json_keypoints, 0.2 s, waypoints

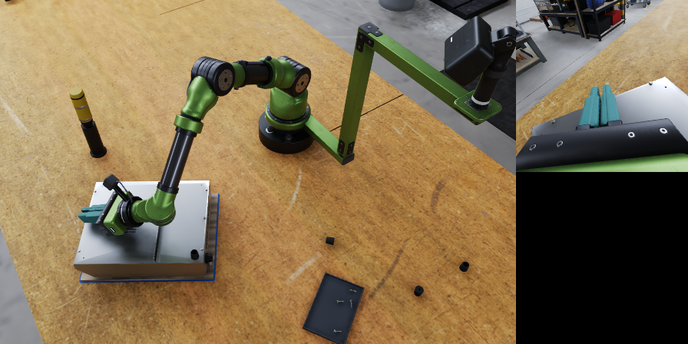R 613 30 91, 62 -68 -38, -74 -68 1, 6. Camera 634 804 997, -36 -55 -75, -83 56 -1
{"arm": {"points": [537.7, 111.5, 137.6, 622.2, 38.6, 91.4, 603.0, 21.0, 91.5]}}

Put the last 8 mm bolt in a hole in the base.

{"arm": {"points": [537.8, 111.4, 135.8, 620.0, 36.5, 89.6, 605.3, 22.9, 89.7]}}
